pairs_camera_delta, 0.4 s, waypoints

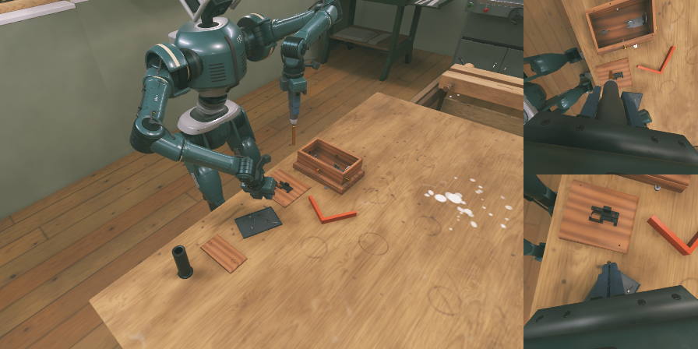R 24 77 1196, 35 43 83, 91 7 -41, 2. L 112 -231 1159, 6 76 65, 28 61 -74, 35. Base. Camera 905, -5 -76 -65

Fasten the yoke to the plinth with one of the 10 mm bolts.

R: position x=+35 y=-70 z=+38 rotation rx=+25.7 ry=+14.5 rz=-3.5 grip=-1 | L: position x=-22 y=+18 z=-13 rotation rx=-0.3 ry=-0.5 rz=+0.5 grip=-35 | base forward=+0 left=+0 turn_left=+0.0
